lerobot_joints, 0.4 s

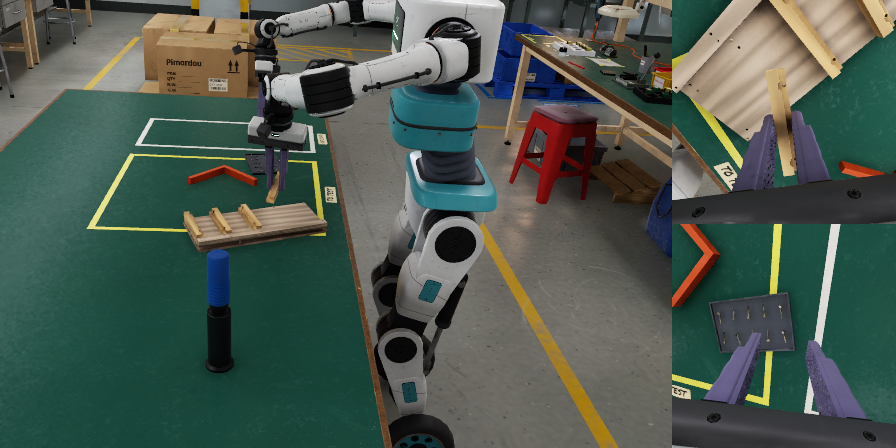R joints 76 62 -88 87 -81 72 22, 482 -322 111, 0 28 -96, 1 -96 -28, 51. L joints 82 38 -102 109 -100 65 154, 409 93 87, 1 -20 -98, 99 -15 4, 18. Torso joints 395. Base. Camera 314 1519 724, -4 -89 -46, -100 0 7
{"right_j1.pos": 75.8, "right_j2.pos": 61.8, "right_j3.pos": -88.5, "right_j4.pos": 87.0, "right_j5.pos": -80.8, "right_j6.pos": 72.4, "right_j7.pos": 21.6, "right_grip.pos": 40, "left_j1.pos": 81.6, "left_j2.pos": 37.7, "left_j3.pos": -102.3, "left_j4.pos": 108.8, "left_j5.pos": -99.5, "left_j6.pos": 64.9, "left_j7.pos": 153.6, "left_grip.pos": 14, "t1.pos": 395.1, "forward.pos": 0.0, "left.pos": 0.0, "turn_left.pos": 0.0}

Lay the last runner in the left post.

{"right_j1.pos": 76.1, "right_j2.pos": 62.4, "right_j3.pos": -88.0, "right_j4.pos": 81.3, "right_j5.pos": -82.8, "right_j6.pos": 75.5, "right_j7.pos": 0.0, "right_grip.pos": 40, "left_j1.pos": 79.4, "left_j2.pos": 37.4, "left_j3.pos": -99.1, "left_j4.pos": 110.1, "left_j5.pos": -102.4, "left_j6.pos": 72.4, "left_j7.pos": 171.1, "left_grip.pos": 0, "t1.pos": 391.4, "forward.pos": -0.1, "left.pos": 0.0, "turn_left.pos": 0.0}
